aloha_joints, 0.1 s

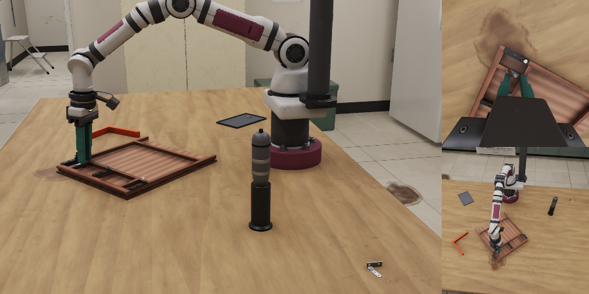R joints 3 60 65 -15 59 7, 539 -24 796, 8 1 -100, -43 -90 -4, 19. Camera 360 1285 1254, -13 -94 -33, -99 14 -2
[0.051, 1.044, 1.139, -0.255, 1.030, 0.117, 0.24]

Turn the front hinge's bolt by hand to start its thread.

[0.051, 1.044, 1.139, -0.255, 1.030, 0.117, 0.20]
